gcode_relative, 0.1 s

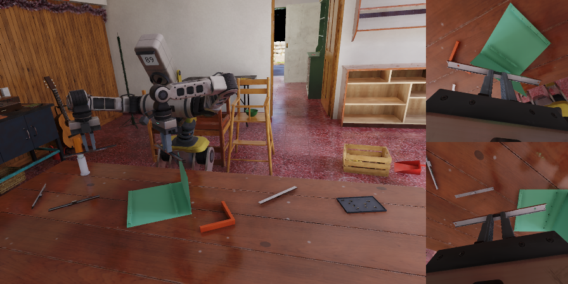R 498 -157 1013, 1 0 -100, -71 70 -1, 17. L 485 195 1028, 0 0 -100, -58 -82 0, 17. Base. Camera 1329 667 1417, -88 -30 -37, -30 95 -6

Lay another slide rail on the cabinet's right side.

T1 G91 G1 X-1.4 Y18.3 Z-8.6 A0.0 B0.0 C-0.9 S0.3
T2 G91 G1 X-12.5 Y13.1 Z-2.8 A0.0 B0.0 C0.0 S0.3
